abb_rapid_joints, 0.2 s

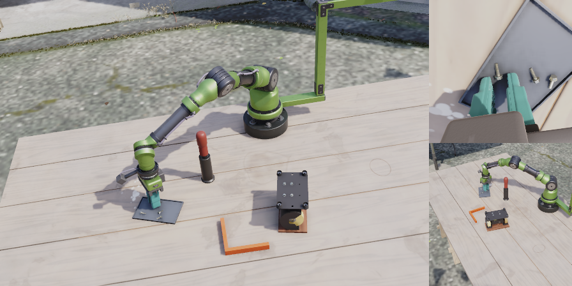R joints 35 57 -31 69 10 69 160, 335 -439 23, 2 -4 -100, 92 39 0, 18. Camera 1516 -245 1210, -77 2 -64, 11 99 -11
MoveAbsJ [35.3,56.6,-31.0,69.4,10.3,69.1,159.7], vmax, fine, tool0;
g_MoveTo 18.2;

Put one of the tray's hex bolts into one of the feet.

MoveAbsJ [35.4,57.0,-30.8,69.5,10.7,68.5,159.8], vmax, fine, tool0;
